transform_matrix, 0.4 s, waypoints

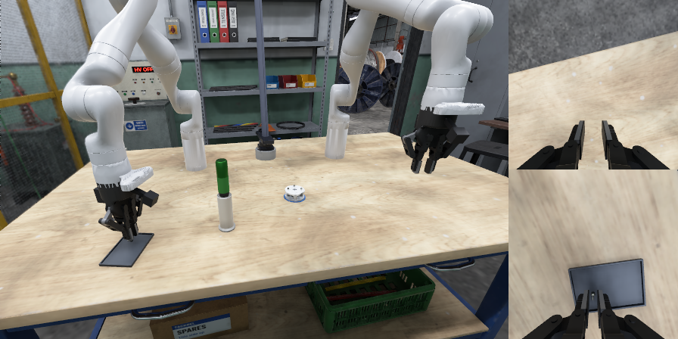R 540 -460 44, -1 -1 -100, 93 -36 0, 11. L 579 300 171, 0 0 -100, -24 -97 0, 24. Camera 1072 -216 415, -91 13 -40, 16 99 -2
right matrix: 0.361 0.932 -0.005 0.540 0.932 -0.361 -0.005 -0.460 -0.007 -0.003 -1.000 0.044; gripper: 0.011
left matrix: 0.972 -0.237 0.001 0.579 -0.237 -0.972 0.003 0.300 0.000 -0.004 -1.000 0.171; gripper: 0.024

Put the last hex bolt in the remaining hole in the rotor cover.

right matrix: 0.371 0.929 -0.005 0.542 0.929 -0.371 -0.005 -0.458 -0.006 -0.002 -1.000 0.029
